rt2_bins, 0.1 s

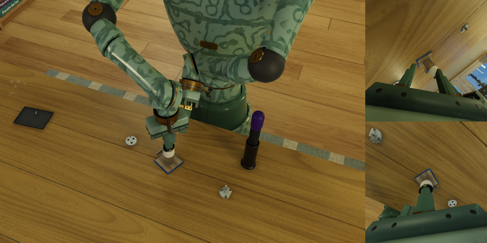R 473 -10 96, 1 0 -100, 70 -72 1, 0. L 385 -8 70, 77 6 -63, 52 53 68, 50. Base. Camera 1075 285 989, -60 -25 -76, -37 93 -1

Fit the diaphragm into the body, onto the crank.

0 128 127 128 128 128 128 255 128 128 128 128 128 128 139 128 128 128
